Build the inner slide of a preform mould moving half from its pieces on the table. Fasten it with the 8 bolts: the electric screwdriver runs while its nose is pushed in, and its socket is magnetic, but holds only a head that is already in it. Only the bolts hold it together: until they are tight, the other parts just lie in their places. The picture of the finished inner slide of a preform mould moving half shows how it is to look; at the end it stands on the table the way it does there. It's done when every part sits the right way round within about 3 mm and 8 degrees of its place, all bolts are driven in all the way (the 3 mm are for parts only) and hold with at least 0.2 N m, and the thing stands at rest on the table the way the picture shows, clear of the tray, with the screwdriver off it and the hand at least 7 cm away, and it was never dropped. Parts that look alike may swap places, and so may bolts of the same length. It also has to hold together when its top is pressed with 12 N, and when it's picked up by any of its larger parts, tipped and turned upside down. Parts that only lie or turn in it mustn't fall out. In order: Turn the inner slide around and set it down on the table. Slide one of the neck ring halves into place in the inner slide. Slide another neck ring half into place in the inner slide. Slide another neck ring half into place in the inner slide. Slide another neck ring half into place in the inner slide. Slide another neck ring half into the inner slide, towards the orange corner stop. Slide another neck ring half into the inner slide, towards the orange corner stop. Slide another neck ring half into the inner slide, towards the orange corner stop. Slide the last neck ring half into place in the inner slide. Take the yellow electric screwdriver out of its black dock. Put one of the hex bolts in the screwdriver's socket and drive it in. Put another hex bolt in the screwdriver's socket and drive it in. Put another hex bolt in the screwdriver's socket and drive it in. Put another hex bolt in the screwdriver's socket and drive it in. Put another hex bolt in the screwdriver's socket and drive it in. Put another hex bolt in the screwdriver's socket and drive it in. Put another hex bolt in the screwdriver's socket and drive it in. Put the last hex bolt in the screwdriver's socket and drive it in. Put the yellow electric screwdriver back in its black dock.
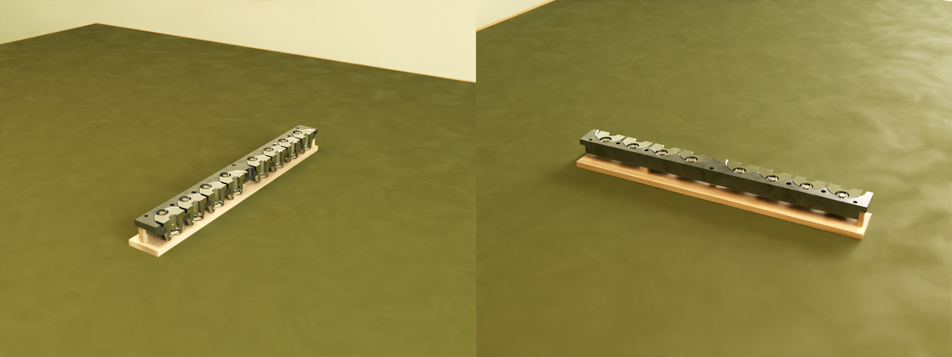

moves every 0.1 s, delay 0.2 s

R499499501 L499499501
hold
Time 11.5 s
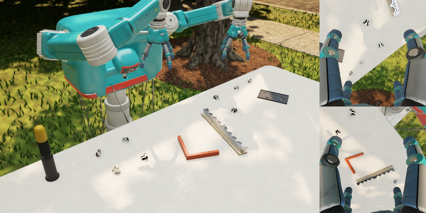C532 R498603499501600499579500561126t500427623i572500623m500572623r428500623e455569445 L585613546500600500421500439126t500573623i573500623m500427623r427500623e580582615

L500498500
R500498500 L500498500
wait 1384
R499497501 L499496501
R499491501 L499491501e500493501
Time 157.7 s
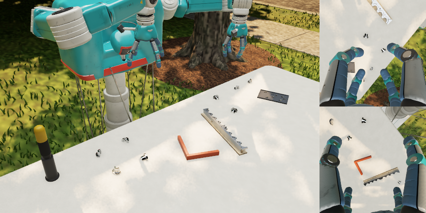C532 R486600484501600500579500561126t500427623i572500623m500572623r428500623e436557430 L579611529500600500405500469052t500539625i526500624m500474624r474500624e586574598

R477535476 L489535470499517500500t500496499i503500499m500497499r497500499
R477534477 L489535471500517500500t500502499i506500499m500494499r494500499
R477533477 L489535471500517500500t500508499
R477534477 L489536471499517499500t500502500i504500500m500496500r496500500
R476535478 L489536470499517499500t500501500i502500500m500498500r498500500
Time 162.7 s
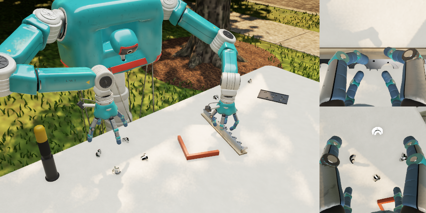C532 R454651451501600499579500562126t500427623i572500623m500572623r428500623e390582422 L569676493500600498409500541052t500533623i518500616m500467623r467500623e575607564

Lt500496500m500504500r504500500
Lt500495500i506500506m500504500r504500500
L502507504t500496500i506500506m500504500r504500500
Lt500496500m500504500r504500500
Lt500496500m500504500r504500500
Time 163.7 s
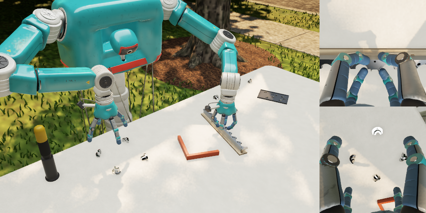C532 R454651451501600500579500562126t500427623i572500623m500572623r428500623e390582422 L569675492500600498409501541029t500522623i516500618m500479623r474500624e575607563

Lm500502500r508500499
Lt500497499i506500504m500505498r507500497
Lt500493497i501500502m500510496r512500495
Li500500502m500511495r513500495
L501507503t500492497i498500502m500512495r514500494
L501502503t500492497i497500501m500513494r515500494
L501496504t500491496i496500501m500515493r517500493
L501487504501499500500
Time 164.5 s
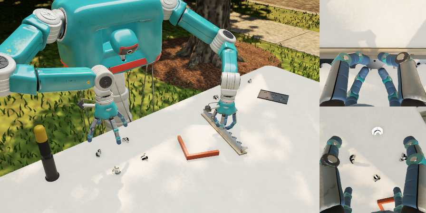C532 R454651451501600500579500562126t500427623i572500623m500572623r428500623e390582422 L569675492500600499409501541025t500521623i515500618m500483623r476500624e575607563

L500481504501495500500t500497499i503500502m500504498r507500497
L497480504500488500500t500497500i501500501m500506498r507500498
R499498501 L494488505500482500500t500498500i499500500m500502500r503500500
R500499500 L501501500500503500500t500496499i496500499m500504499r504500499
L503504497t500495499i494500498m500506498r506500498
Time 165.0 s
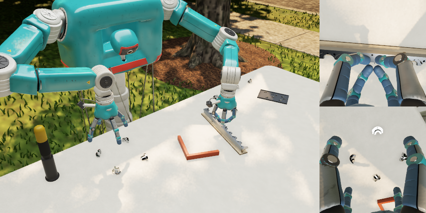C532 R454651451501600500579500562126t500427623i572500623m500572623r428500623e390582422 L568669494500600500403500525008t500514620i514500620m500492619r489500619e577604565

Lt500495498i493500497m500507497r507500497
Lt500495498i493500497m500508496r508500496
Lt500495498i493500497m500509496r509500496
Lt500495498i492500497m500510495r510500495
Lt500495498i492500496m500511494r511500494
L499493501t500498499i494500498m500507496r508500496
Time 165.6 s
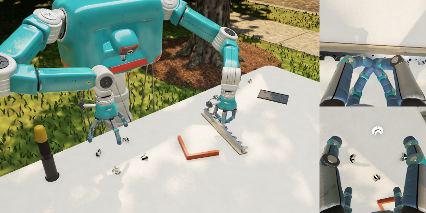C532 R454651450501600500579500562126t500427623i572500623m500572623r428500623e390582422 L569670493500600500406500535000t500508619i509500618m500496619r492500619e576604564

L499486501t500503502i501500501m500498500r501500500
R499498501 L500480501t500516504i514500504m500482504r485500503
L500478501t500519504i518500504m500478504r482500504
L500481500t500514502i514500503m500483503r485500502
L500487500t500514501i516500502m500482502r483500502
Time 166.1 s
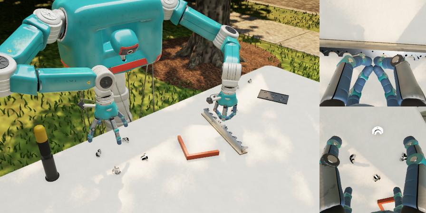C532 R454651450501600500579500562126t500427623i572500623m500572623r428500623e390582422 L569663494500600500406500535021t500519622i517500622m500484622r483500622e578601565

L500492500t500518500i519500500m500480500r480500500
Lt500518500i520500500m500480500r480500500
Lt500513500
Li508500500
hold
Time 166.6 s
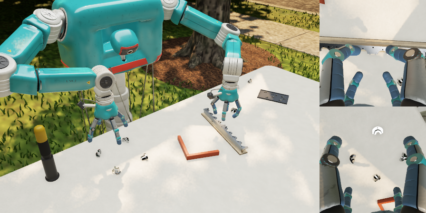C532 R454651450501600500579500562126t500427623i572500623m500572623r428500623e390582422 L570660493500600500406500535070t500543623i542500623m500459623r459500623e579600565

hold
hold
hold
hold
hold
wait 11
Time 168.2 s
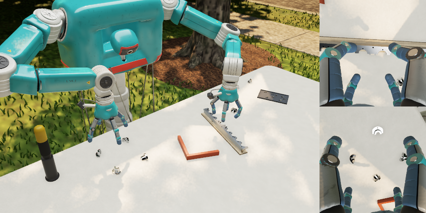C532 R454651450501600500579500562126t500427623i572500623m500572623r428500623e390582422 L569660493500600500406500535075t500545623i545500623m500456623r456500623e579600565

hold
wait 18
L500502501500501500500
L501508501500503500500
L501510501500504500500
L501509501500504500500
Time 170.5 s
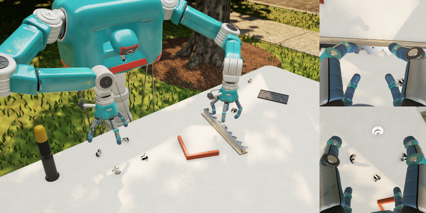C532 R454651450501600500579500562126t500427623i572500623m500572623r428500623e390582422 L570662493500600500407500537076t500545623i545500623m500456623r456500623e578600565

L500505502
L499501502500501499500
L500499501
hold
hold
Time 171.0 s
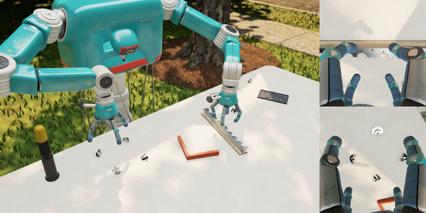C532 R454651450501600500579500562126t500427623i572500623m500572623r428500623e390582422 L570665494500600500409500540076t500545623i545500623m500456623r456500623e578601565

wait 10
L499501501t500498500i497500500m500503500r503500500
L499507501t500489498i485500498m500515498r515500498
L500513501t500482496i475500494m500525494r525500494
L500515500t500474492i464500487m500535487r535500487
L500515500t500481495i475500492m500524492r524500492
L500514501t500508503i512500504m500487505r487500505
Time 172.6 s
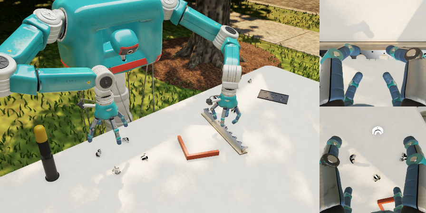C532 R454651450501600500579500562126t500427623i572500623m500572623r428500623e390582422 L570670494500600500409500540047t500532621i528500620m500472620r472500620e577604564

L500512501t500514506m500479509r479500509
L499510501
L498510501500500501500t500512504
Lt500513505i513500504
Lt500503504i502500504m500505500r504500500
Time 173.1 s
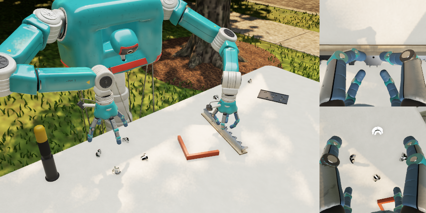C532 R454651451501600499579500562126t500427623i572500623m500572623r428500623e390582422 L571674494500600499409501540044t500525620i526500620m500468623r468500623e576605564

Lt500502504m500505500
Lt500501503i501500503
Lt500500502i499500502m500505500r505500500
Lt500497501m500505500r504500500
L499507506t500496500m500505500r504500500
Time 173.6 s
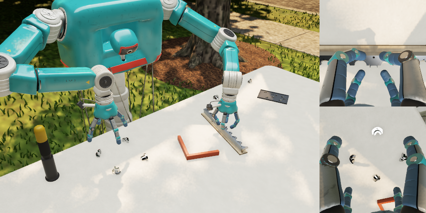C532 R454651451501600500579500562126t500427623i572500623m500572623r428500623e390582422 L570675493499600498409500541042t500526623i522500619m500471623r470500623e575606564

L500507506t500496500i503500504m500505500r504500500
Lt500501500m500505500r504500500
Lt500501500m500505500r504500500
Li502500504m500505500r504500500
Li507500504m500505500r499500500
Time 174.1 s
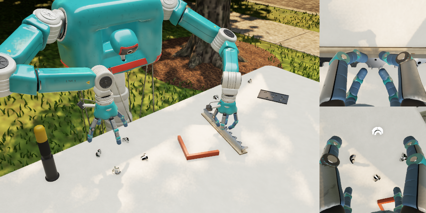C532 R454651451501600500579500562126t500427623i572500623m500572623r428500623e390582422 L570675492500600498409501540033t500524623i521500619m500477623r476500623e576606564

Lm500505500r499500500
Lm500505500
Lm500505500
Li507500504m500505500
Lm500506500
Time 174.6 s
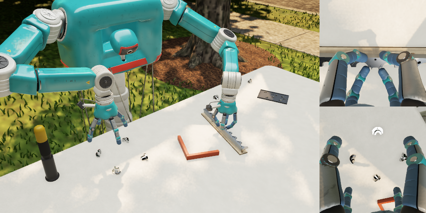C532 R454651451501600500579500562126t500427623i572500623m500572623r428500623e390582422 L570675493500600498409501540027t500525623i521500619m500484623r476500623e576606564

Lm500506500
Lt500499500i506500504m500502499r501500500
Lt500493498i498500502m500509495r509500497
hold
Lm500509495r509500497
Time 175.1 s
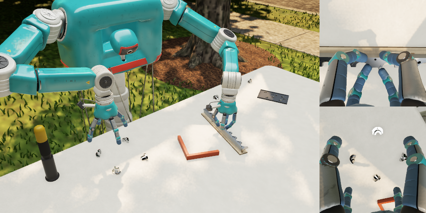C532 R454651451501600500579500562126t500427623i572500623m500572623r428500623e390582422 L570675493500600498409501540023t500524623i521500619m500488624r477500623e576606564

Li498500501r507500498
Lt500495498i497500501m500507497r506500498
L500507505
L500502505
L500498505t500497499i499500501m500505498r504500499
L500491505t500501500i501500500m500502499r501500500
L500484505t500502500m500500499r498500500
L500478502t500504501i504500500m500498500r496500501e504494503
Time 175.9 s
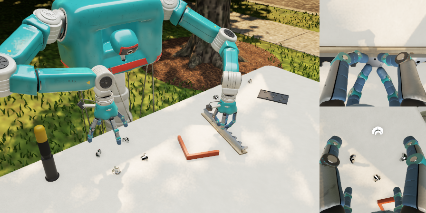C532 R454651450501600500579500562126t500427623i572500623m500572623r428500623e390582422 L570674493500600499409500540018t500520622i519500620m500489623r480500622e576605564

L500478500t500506501i509500502m500485501r493500501
L500484500t500514501i518500503m500476501r485500501
L500490500t500520501i526500503m500470501r478500501
Lt500517500m500475500
Lt500511500i512500501r487500500
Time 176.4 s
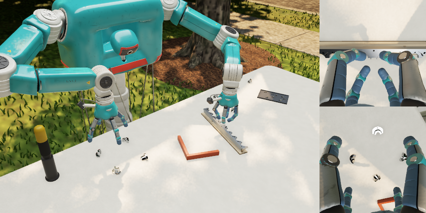C532 R454651450501600500579500562126t500427623i572500623m500572623r428500623e390582422 L570666494500600500408500540041t500530623i530500622m500476623r472500623e578602565

Li502500500
hold
hold
hold
hold
hold
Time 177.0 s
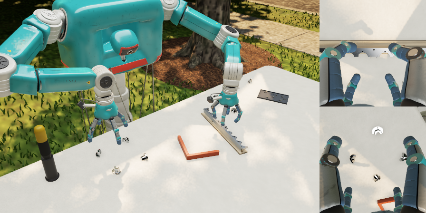C532 R454651450501600500579500562126t500427623i572500623m500572623r428500623e390582422 L570665494500600500408500540076t500545623i545500623m500455623r455500623e578602565

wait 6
L499499501t500496500i496500500m500504500r504500500
L499505501t500493499i491500499m500509499r509500499
L499512501t500485497i480500496m500521496r521500496
L499516501t500478494i469500490m500531490r531500490
L499516501t500477493i469500489m500531489r531500489
L499515502t500505502i508500503m500492503r492500503
L499514502t500512505i518500507m500482507r482500507
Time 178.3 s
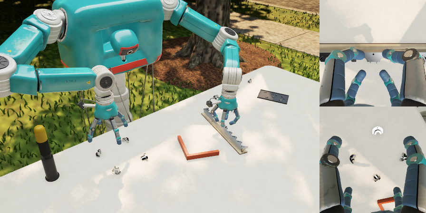C532 R454651450501600500579500562126t500427623i572500623m500572623r428500623e390582422 L570672494500600500408500540026t500523618i517500616m500483616r483500616e576605565

L499510501
L500509501i517500505
L500509501i520500506
L500508502501499500500t500495500i510500507m500504500r504500500
Lt500494500i507500508
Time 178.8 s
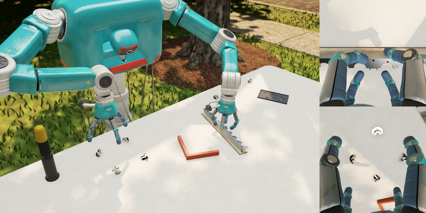C532 R454651451501600499579500562126t500427623i572500623m500572623r428500623e390582422 L570676494500600499409500540055t500534623i519500616m500466623r466500623e575606565

Li507500507m500505500r505500500
Lt500494500i506500507m500505500r505500500
Lt500494500i506500507m500505500r505500500
Lt500494500m500505500r505500500
Lt500494500i506500507m500505500r505500500
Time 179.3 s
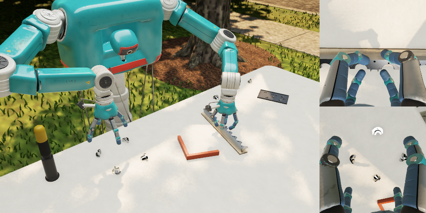C532 R454651451501600500579500562126t500427623i572500623m500572623r428500623e390582422 L570675493500600498408501540040t500526623i516500617m500472623r472500623e575606565

Lt500494500i506500506m500505500r505500500
Lt500494500i505500506m500505500r505500500
Lt500500499m500505500r506500500
Lt500500499m500505500r507500499
Li504500505m500505500r502500499
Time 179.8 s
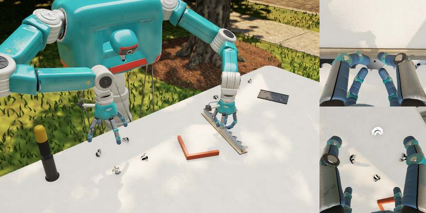C532 R454651451501600500579500562126t500427623i572500623m500572623r428500623e390582422 L570675493500600498408501540028t500521624i516500618m500479623r475500624e575606564

Lm500505500
Lm500505500
Lm500505500
Lm500505500
Li504500505m500501500
L502506505t500493497i501500502m500509495r511500496
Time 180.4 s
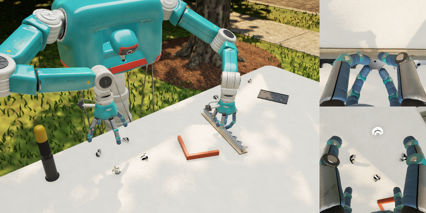C532 R454651451501600500579500562126t500427623i572500623m500572623r428500623e390582422 L570675493500600498408501540023t500522623i515500618m500485624r474500624e575606564

L501501506m500509495
L501494506i500500501
L500486506502499500500i500500501
L498482505501493499500t500495499i498500500m500509496r506500498
L496484504500485499500t500496499i497500499m500507497r505500498
L495490504500479500500t500496499i496500499m500506498r505500499
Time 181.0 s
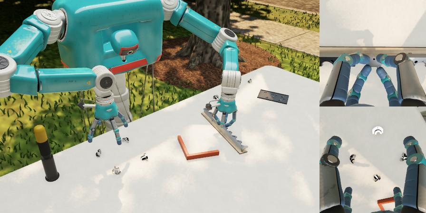C532 R454651450501600500579500562126t500427623i572500623m500572623r428500623e390582422 L570672495500600500408500538010t500516621i515500620m500492620r484500620e577604566

L494494505500476500500t500496499i494500498m500506498r506500498
L493497505500475500500t500496499i494500498m500506498r506500498e497508505
L493498505500475500500t500495498i493500497m500506497r507500497
L493499505500475500500t500495498i492500497m500507496r508500497
L494498505500475500500t500494497i491500496m500509495r509500496
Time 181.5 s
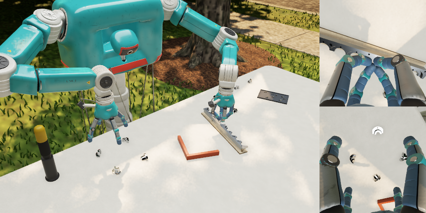C532 R454651450501600500579500562126t500427623i572500623m500572623r428500623e390582422 L567668497500600500400500498000t500510620i511500619m500499618r489500619e576607568

L494498506500475500500t500494497i490500495m500510494r509500495
L493498505500475500500t500493496i489500494m500511493r511500494
L493499506500474500500t500492496i488500493m500512492r512500493
L493499506500475500500t500491495i487500492m500513491r513500492
L493498505500475500500t500490495i486500492m500514490r514500492
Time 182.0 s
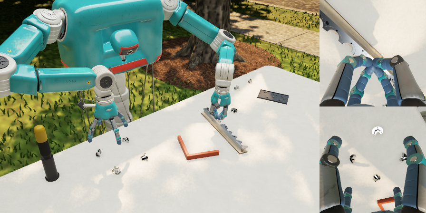C532 R454651450501600500579500562126t500427623i572500623m500572623r428500623e390582422 L563668499500600500412500452000t500509620i509500619m500500618r491500619e575610571

L493498505500475500500t500489494i485500491m500516489r515500491e494510505
L493498506500475500500t500489493i484500490m500517488r516500490
L494498506500475500500t500487492i482500488m500518486r518500488
L494498505500475500500t500486491i481500487m500519485r519500487
L493498505500475500500i480500486m500520484r520500486
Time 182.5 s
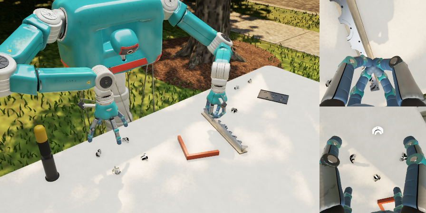C532 R454651450501600500579500562126t500427623i572500623m500572623r428500623e390582422 L560668502500600500444500417000t500508620i508500619m500500618r492500619e573614574

L493498505500475500500t500485490i480500485m500521483r520500485
L493499506500475500500t500484489i479500484m500522482r521500484
L494499506500474500500t500483488i478500483m500523480r522500483
L493499505500475500500i477500483m500524480r523500483
L493499505500475500500e491513504
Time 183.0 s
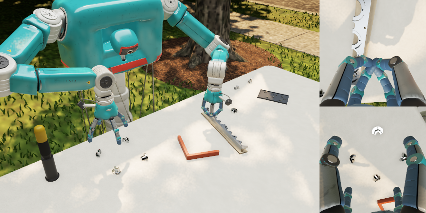C532 R454651451501600500579500562126t500427623i572500623m500572623r428500623e390582422 L557668504500600500488500401000t500508620i508500619m500500618r492500619e570619576

L493499506500475499500
L494501506500478500500t500482487i477500482m500524479r523500482e495507504
L495503504500482500500e501500503
L497504503500488500500
L499503501
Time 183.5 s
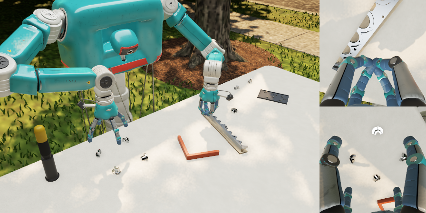C532 R454651451501600500579500562126t500427623i572500623m500572623r428500623e390582422 L554669507500600500532500405000t500508620i508500619m500501619r492500619e567623578

L499502501500498500500
hold
hold
hold
hold
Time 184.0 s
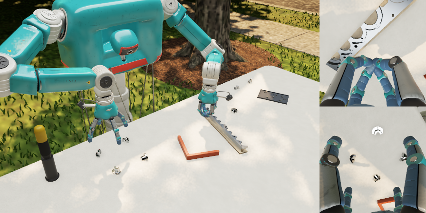C532 R454651450501600500579500562126t500427623i572500623m500572623r428500623e390582422 L553671507500600500540500408000t500508620i508500619m500501619r492500619e567624579

hold
L500494500t500485490i479500485m500521483r521500485
L500488501t500495496i492500494m500505494r508500494
L500482501t500508501i507500502m500486502r493500502e508489498
L499478500t500519503i522500504m500473504r478500504e512483496
L499480499t500512503i512500504m500480505r488500504
L499486500t500515502i516500503m500478504r484500503
L500491501t500517500i517500500m500479501r483500500
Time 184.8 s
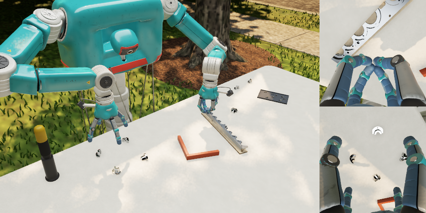C532 R454651450501600500579500562126t500427623i572500623m500572623r428500623e390582422 L553664507500600500540499408019t500519622i518500622m500486621r482500622e571618577

Lt500522500i522500500m500477500r478500500
Lm500482500
L499498500
hold
hold
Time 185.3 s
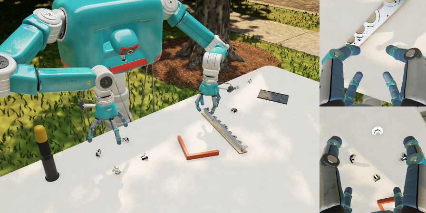C532 R454651450501600500579500562126t500427623i572500623m500572623r428500623e390582422 L553661507500600500539500408071t500543623i542500623m500458623r458500623e571618577

hold
hold
hold
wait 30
L502499499500509500500
L505499497500522500500
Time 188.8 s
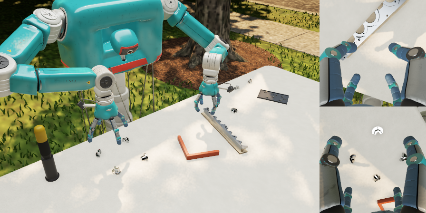C532 R454651450501600500579500562126t500427623i572500623m500572623r428500623e390582422 L553661507500600500539500408076t500545623i544500623m500455623r455500623e571618577

L508500495500531500500
L509500493500535500500
L509500493500537500500
L509500494500538500500
L509501494500539500500
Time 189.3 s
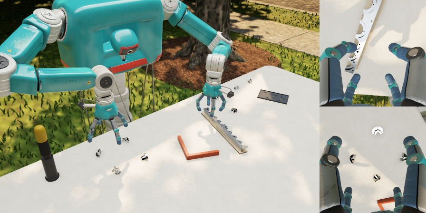C532 R454651450501600500579500562126t500427623i572500623m500572623r428500623e390582422 L557662504500600500485500401076t500545623i545500623m500455623r455500623e575612574

L510501494499539500500
L509500494499538500500
L509500493500538500500
L509500493500538500500
L509500493500538500500
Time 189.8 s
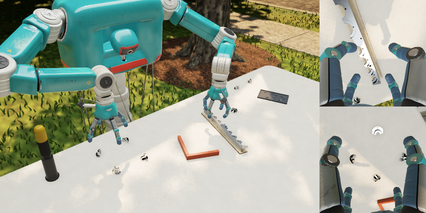C532 R454651451501600500579500562126t500427623i572500623m500572623r428500623e390582422 L562663501500600500423500436076t500545623i545500623m500455623r455500623e578605571

L509500494500538500500
L509500493500539500500
L509500493500539500500
L509501493500538500500
L508500494499533500500
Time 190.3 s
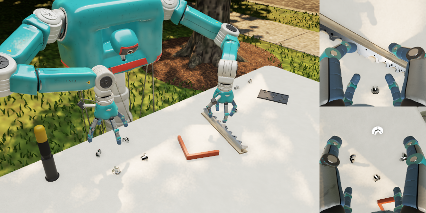C532 R454651450501600500579500562126t500427623i572500623m500572623r428500623e390582422 L567664497500600500400500502076t500545623i545500623m500455623r455500623e579600567

L506500496500525500500
L504499498500515500500
hold
L500498500500501500500
hold
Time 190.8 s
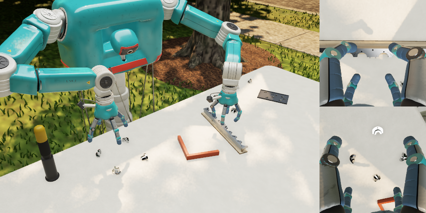C532 R454651450501600500579500562126t500427623i572500623m500572623r428500623e390582422 L570665495500600500408500540076t500545623i545500623m500455623r455500623e579598565

hold
hold
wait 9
L500500501t500499500i499500500m500501500r501500500e499505501
L500506501t500492499i488500498m500512498r512500498
L500513501t500484497i477500495m500523495r523500495
